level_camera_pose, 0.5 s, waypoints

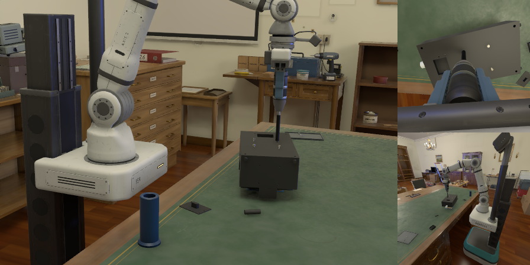R 226 203 1319, 1 100 0, -22 0 -98, 37. Base. Camera 461, 1 24 97, 100 -3 0
R557551580501600500478500402037 B500500500

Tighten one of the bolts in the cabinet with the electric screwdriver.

R557552580501600500478500402000
